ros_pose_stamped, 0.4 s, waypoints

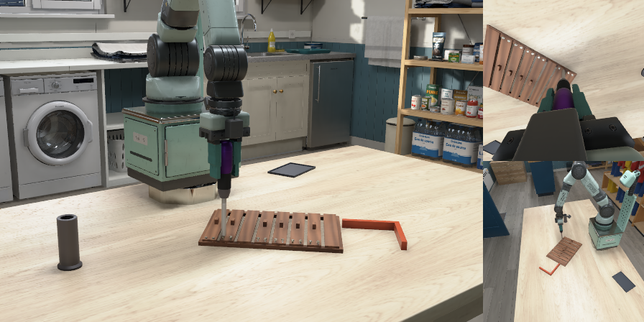R 372 -133 928, -1 0 -100, -7 -100 0, 35. Camera 1345 -840 1243, -77 59 -24, 61 79 1
pose: {position: {x: 0.3715, y: -0.1327, z: 0.9281}, orientation: {x: 0.999, y: -0.034, z: -0.004, w: 0.001}}
gripper: {position: 0.0346}

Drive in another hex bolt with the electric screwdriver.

pose: {position: {x: 0.3709, y: -0.1321, z: 0.9260}, orientation: {x: 0.999, y: -0.035, z: -0.004, w: 0.002}}
gripper: {position: 0.0000}
